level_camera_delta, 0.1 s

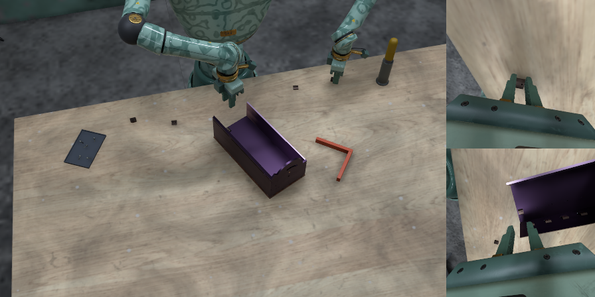R -26 1447 1237, 0 100 0, 59 0 -81, 27. L 379 1604 1470, 0 100 0, -30 0 -95, 19. Base. Camera 1621, -2 81 58, 100 3 0

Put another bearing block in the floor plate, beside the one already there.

R500500500500500500500 L499478492500498500491
